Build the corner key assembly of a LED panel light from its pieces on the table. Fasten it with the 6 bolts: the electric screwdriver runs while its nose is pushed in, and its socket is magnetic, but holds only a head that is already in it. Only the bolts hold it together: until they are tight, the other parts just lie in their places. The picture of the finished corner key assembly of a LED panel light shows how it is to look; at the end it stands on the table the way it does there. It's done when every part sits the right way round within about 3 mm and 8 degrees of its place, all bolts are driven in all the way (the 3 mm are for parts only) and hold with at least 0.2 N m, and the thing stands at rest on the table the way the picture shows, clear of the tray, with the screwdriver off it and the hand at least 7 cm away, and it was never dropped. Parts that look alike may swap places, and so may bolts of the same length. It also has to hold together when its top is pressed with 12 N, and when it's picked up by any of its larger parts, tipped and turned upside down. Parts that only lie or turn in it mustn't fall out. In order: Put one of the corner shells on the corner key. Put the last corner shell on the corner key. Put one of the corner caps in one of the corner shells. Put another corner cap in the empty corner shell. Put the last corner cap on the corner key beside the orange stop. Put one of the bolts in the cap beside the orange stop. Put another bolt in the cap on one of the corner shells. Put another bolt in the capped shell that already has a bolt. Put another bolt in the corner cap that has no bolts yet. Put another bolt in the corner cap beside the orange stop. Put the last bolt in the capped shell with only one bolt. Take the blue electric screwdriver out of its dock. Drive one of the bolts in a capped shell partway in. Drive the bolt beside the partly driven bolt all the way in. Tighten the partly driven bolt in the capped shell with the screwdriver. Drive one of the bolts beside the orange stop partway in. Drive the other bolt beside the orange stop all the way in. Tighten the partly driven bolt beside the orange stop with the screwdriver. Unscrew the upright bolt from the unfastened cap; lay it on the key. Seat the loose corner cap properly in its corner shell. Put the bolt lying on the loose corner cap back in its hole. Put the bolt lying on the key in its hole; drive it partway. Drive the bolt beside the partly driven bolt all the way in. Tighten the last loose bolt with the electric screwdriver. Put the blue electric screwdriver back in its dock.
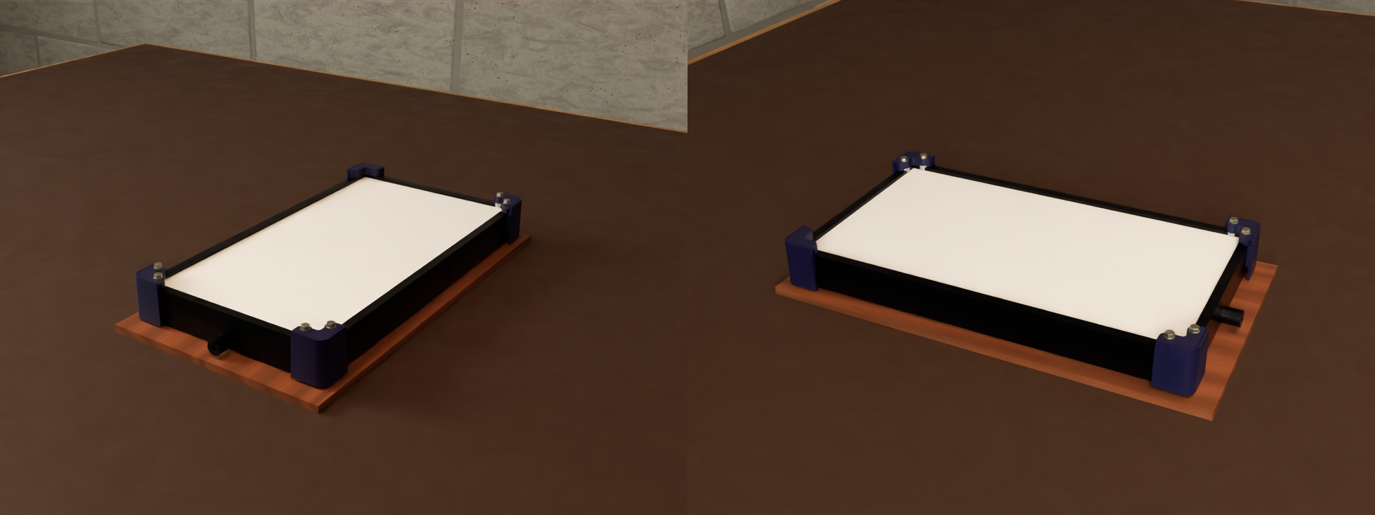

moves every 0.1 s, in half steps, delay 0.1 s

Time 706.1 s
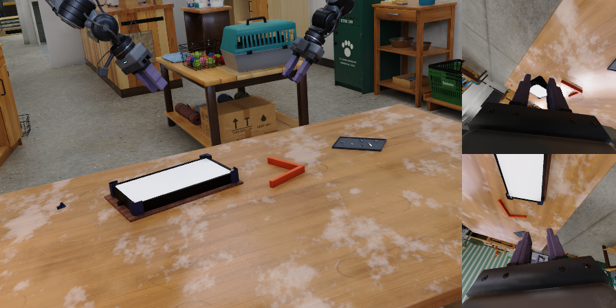C520 R445576618557580518434531568033e361497665 L535592679438574476566533433034e588491751

R495464545492484476497 L416458472482506533500
R494468547492486476500 L415462473484506531500
R494472544491486475500 L413462472484504531500
R495474545490486476500 L413464475484504531500
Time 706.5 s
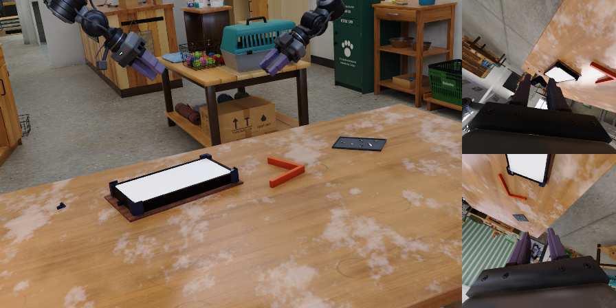C520 R444568628568570521434547558035e355490673 L516582673421553470554539425034e583498748

R497476544490486476500 L415466476482504533500
R494478544490486476500e488480527 L416464475484504534500
R491480544490486476500 L417464473485504533500
R492484545490486476500 L416466475485504533500
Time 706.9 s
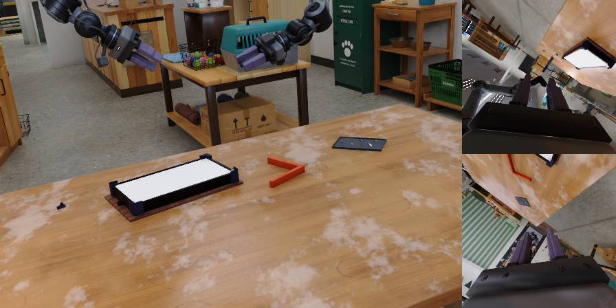C520 R443563637577560523437562548032e352485677 L499576668411531468543541420034e577504744

R495488545490488476503 L412470476485502533500
R497490544491488478500 L410470478487502531500
R499492544491488478500 L410470481487502531500
R514500541492490479500 L412476479487502534500
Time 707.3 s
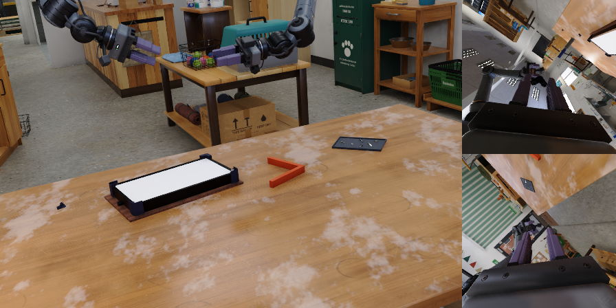C520 R441559648584546528446577535034e350482682 L477568663405501468530541414034e564516732

R526508539494492483497 L413484478488502533500
R529510525497494492500 L420488476491502530500
R524510512 L429490479491502527500
R517508505500500500500 L447494483492502520500
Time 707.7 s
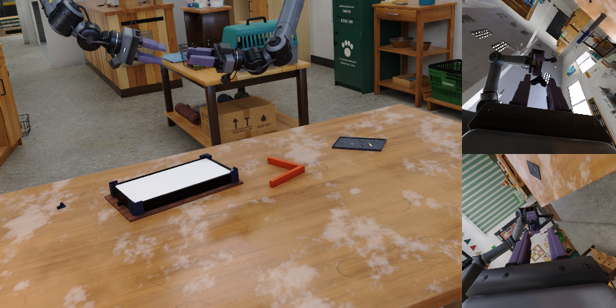C520 R446561655587539531453583529035e353486682 L459564658408475470519539410034e552524714

R511506505 L469496489496500513500
R509504503 L487498496
R504502501 L496500499
R503500500
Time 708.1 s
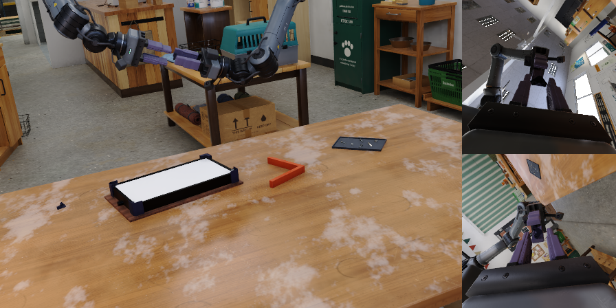C520 R449562656587539530453583529032e354487683 L452564656411466471516538409034e548525708

R503500500
R503500500500500500503
hold
hold
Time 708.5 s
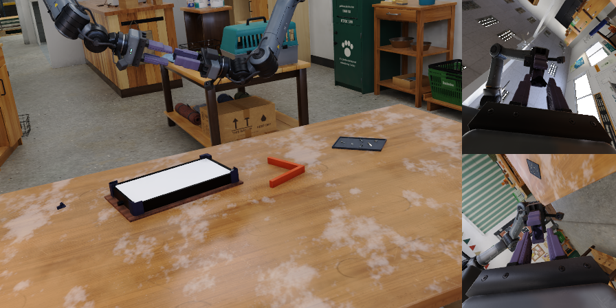C520 R449562656587539530453583529033e354487683 L452564655410466471516538409034e548525708

R500500500500500500497
hold
hold
hold
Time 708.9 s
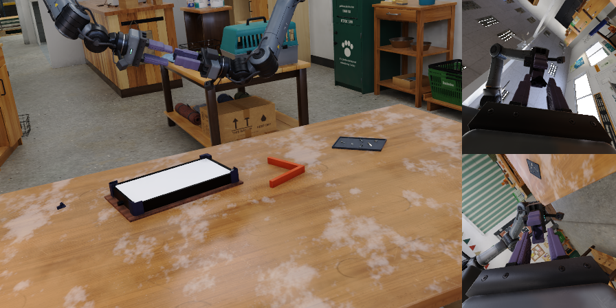C520 R449562656587539530453583529032e354487683 L452564655410467471516538409034e548525708

hold
hold
hold
R500500500500500500503
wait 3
R500500500500500500503
R500500500500500500497
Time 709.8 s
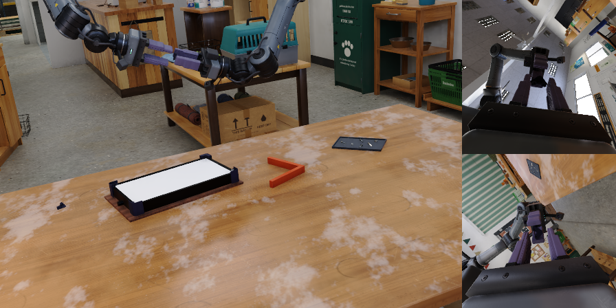C520 R449562656587539530453583529035e354487683 L452564655410467471516538409034e548525708

hold
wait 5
R500500500500500500503
hold
hold
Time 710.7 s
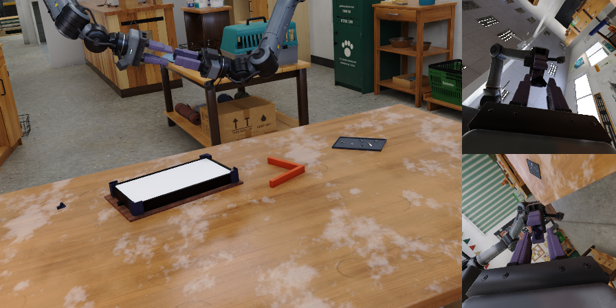C520 R449562656587539530453583529032e354487683 L452564655410467471516538409034e548525708

R500500500500500500497
hold
hold
hold
hold
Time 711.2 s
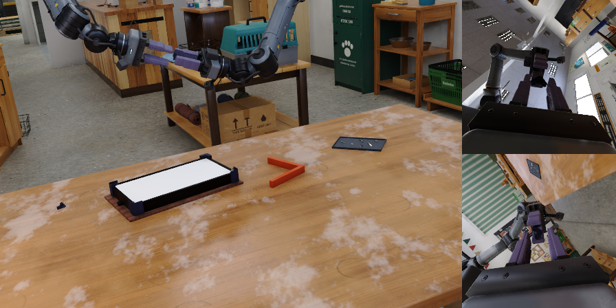C520 R449562656587539530453583529031e354487683 L452564655410467471516538409034e548525708

hold
hold
hold
R500500500500500500503
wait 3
R503502500500500500497
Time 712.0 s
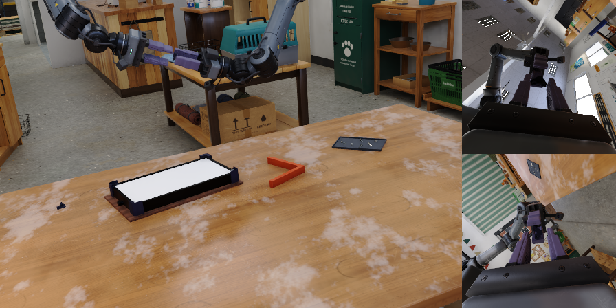C520 R449562656587539530453583529034e354487683 L452564655410467471516538409034e548525708

R510504501
R517504502
R513504504
R509504503
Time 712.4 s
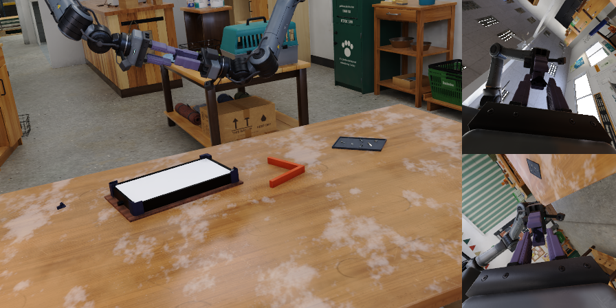C520 R452563657587539531453583529031e355489683 L453564655410467471516538409034e548525708

hold
R503500500
R501500501500500500497
hold
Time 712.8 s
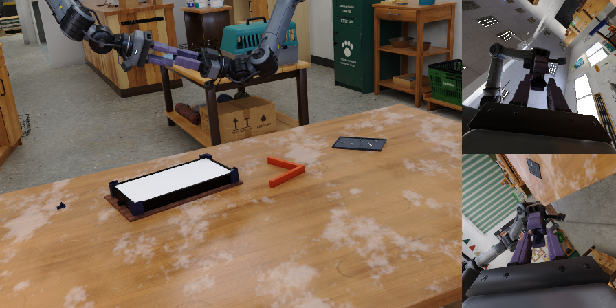C520 R453563657587539530453583529028e355489683 L452564655410467471516538409034e548525708

R500500500500500500497
hold
R500500500500500500497
hold
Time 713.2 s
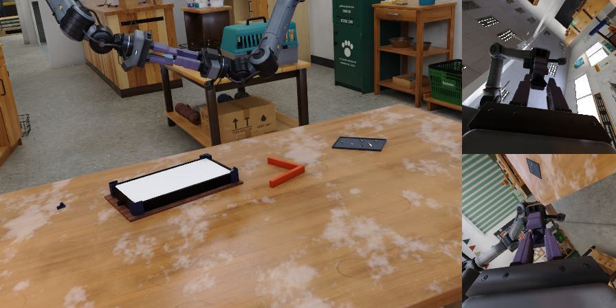C520 R453563657587539530453583529022e355489683 L452564655410467471516538409034e548525708

R500500500500500500497
hold
R500500500500500500497
hold
R500500500500500500497
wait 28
L500500500500500500508
hold
hold
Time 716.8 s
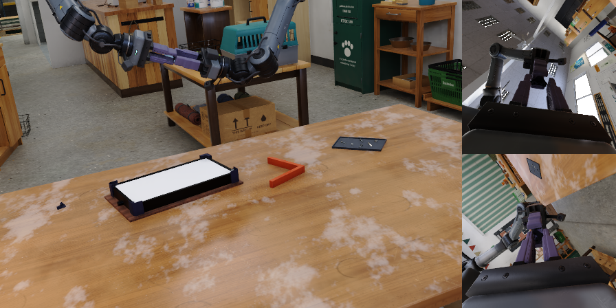C520 R453563657587538530453583529019e355489683 L452564655410467471516538409034e548525708

hold
hold
hold
R494498497 L503502503
R481494493 L510506507
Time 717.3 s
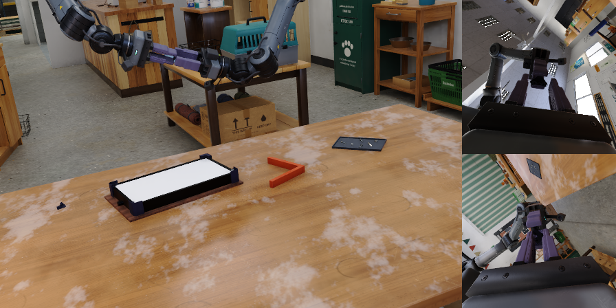C520 R453563657587539530453583529019e355489683 L453564655410467471516538409042e548525708

R470498482499500504500 L521508509
R461516460499500513500e494494483 L533510512
R458536437499502521500 L540514513
R460554420498502528500 L544514512
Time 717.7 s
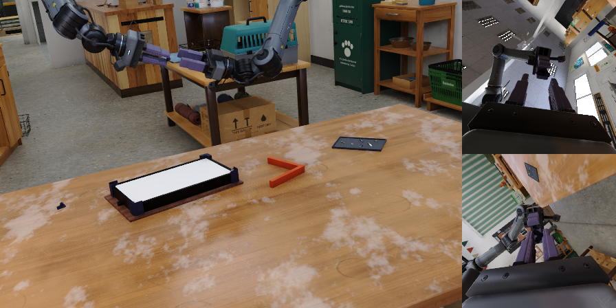C520 R445565650584544530448580529019e354488679 L458566658410467471516538409042e552525708

R461562413498500531500 L540514510
R459562416496500533500 L528512508
R456560422496502535500 L517508505
R455558426495502537500 L506502503
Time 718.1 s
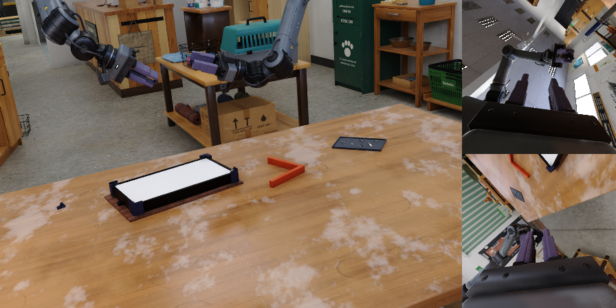C520 R437579632572564528430566528019e357493666 L466568660410467471516538409042e556524707

R459556427492500537500
R462554424492500537500
R462552424492500537500
R462552427491500536500
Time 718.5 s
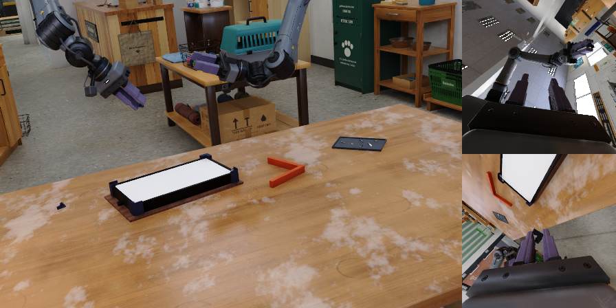C520 R428591615552582524415546526019e362497655 L466569660410467471516538409042e556524707

R462550430488502536500
R466550431488502536500
R466550431488502536500
R467548433487502534500
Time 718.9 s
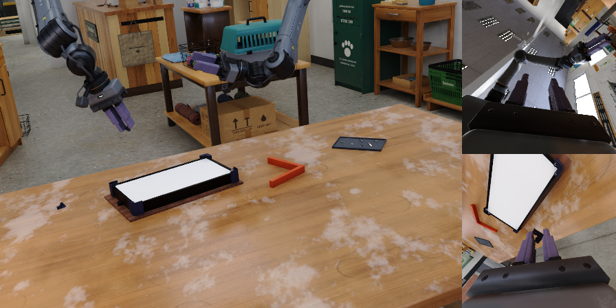C520 R420603600528594517406524524019e370501646 L466569660410467471516538409042e556524707

R468550436487504534500
R468558438485504533500
R472566448486502529500
R478568471490502519500
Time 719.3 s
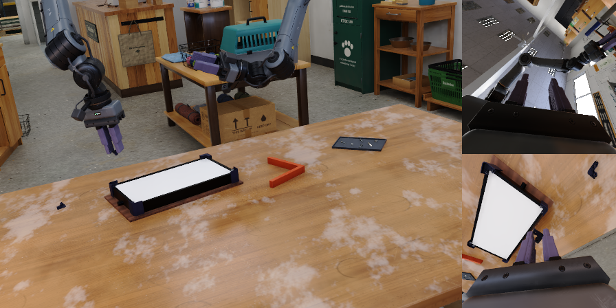C520 R412616586504600507403503525019e379505638 L466569660410467471516538409042e556524707

R488560489495502509500
R496544499
R500528500
R500516500
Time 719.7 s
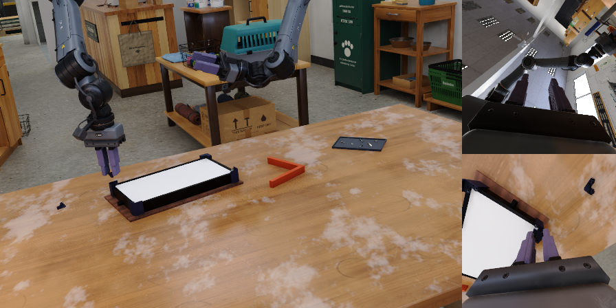C520 R410627583498600504403497526019e386508636 L466569660410467471516538409042e556524707

R500512500
R500508500499500501500
R503504500
hold
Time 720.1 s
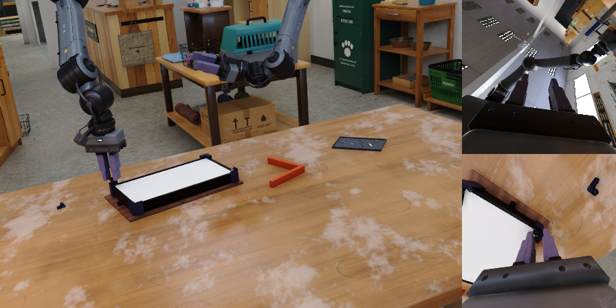C520 R410629583498600503403497526019e388509635 L466569660410467471516538409042e556524707

R500500500
hold
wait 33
R500504500
R500510500
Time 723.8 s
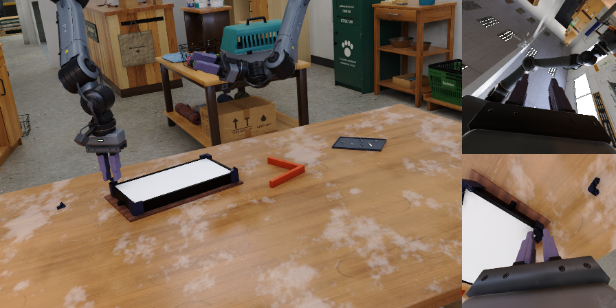C520 R410630583498600503403497526019e388509635 L466569660410467471516538409042e556524707

R500510500
R499508499
hold
R497502500
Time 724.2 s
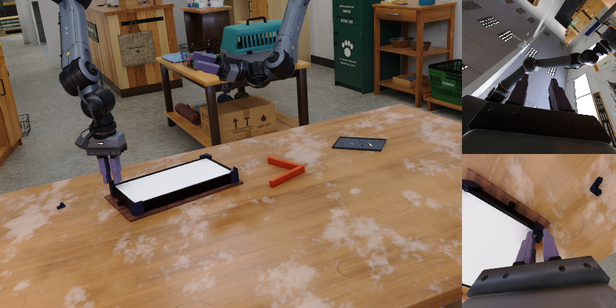C520 R410632583498600503403497526019e390509635 L466569660410467471516538409042e556524707

R499502501
hold
hold
hold
hold
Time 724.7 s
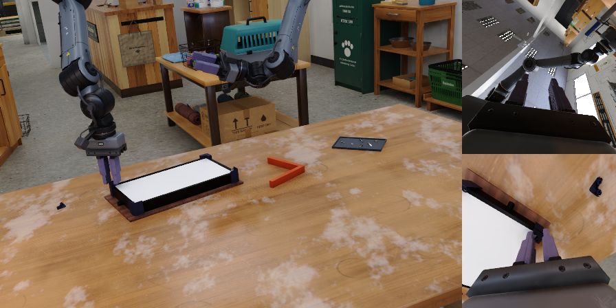C520 R410632583498600503403497526019e390509635 L466569660410467471516538409042e556524707

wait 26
R500502503503502500500
R500502503503504500500
hold
hold
hold
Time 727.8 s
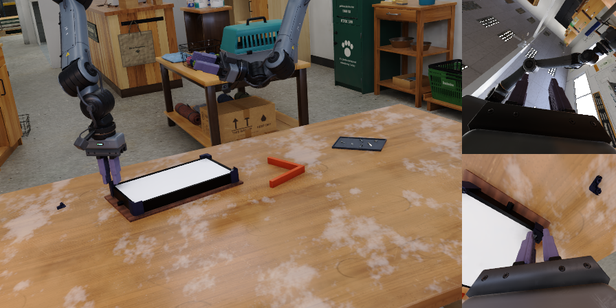C520 R410632583498600504404497527019e390509634 L466569660410467471516538409042e556524707

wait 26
R500504503
R499504504
hold
R499506504
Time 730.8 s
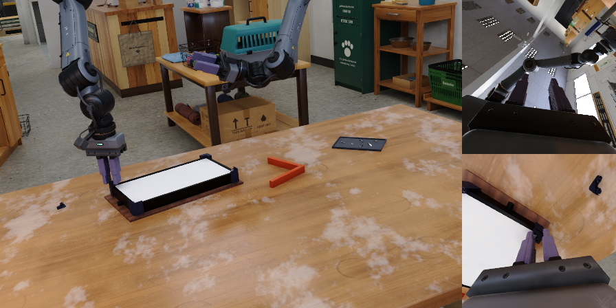C520 R410632583498600504404497527019e390509635 L466569660410467471516538409042e556524707

hold
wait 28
R500504503500500500511
hold
hold
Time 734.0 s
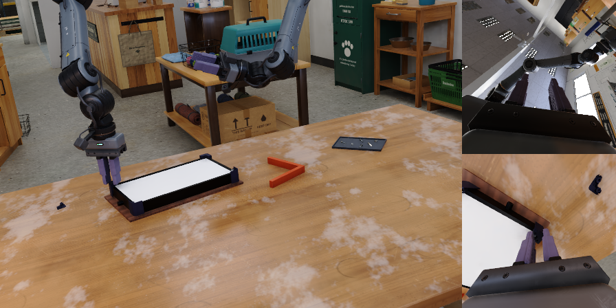C520 R409632583498600504404497527019e390509635 L466569660410467471516538409042e556524707

hold
hold
hold
hold
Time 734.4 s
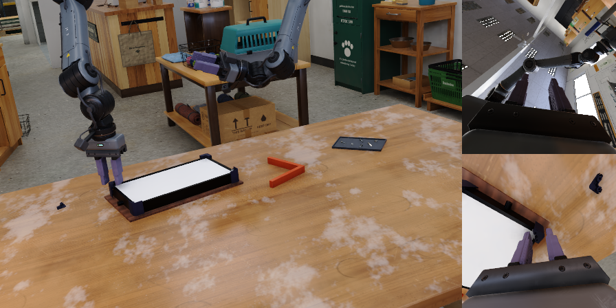C520 R409633584498600504404497527030e390510634 L466569660410467471516538409042e556524707

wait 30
R501502501
R504504501
R506504500
hold
R501500496
